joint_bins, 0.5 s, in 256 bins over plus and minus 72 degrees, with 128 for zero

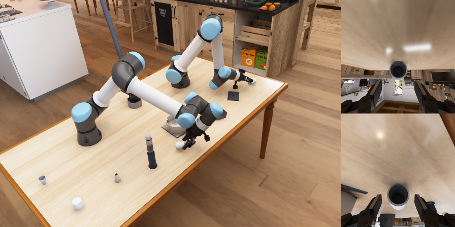R joints 22 45 71 80 101 -14, 579 -119 43, -46 -39 -80, 64 -77 0, 67. L joints -28 38 136 221 132 -148, 488 684 63, 17 85 -50, -98 19 -1, 66. Camera 1403 -985 1093, -59 56 -58, 72 69 -8

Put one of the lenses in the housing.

130 153 88 81 133 136 199 128 128 128 128 128 128 197
